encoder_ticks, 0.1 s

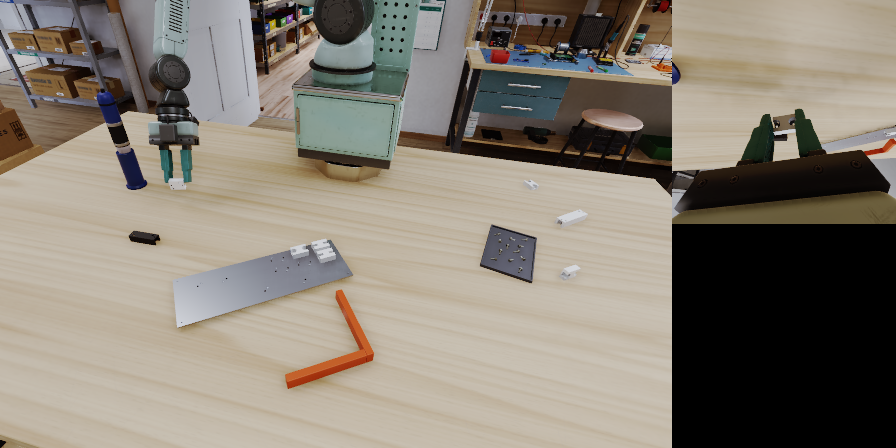R joints 93 62 38 119 -36 7 -56, 287 -347 822, 45 15 -88, -31 95 0, 31. Camera 897 160 1247, -77 -16 -61, -23 97 3
3111,2750,2479,3404,1639,2128,1414,31

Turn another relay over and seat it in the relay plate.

2940,2658,2381,3441,1678,2111,1496,18
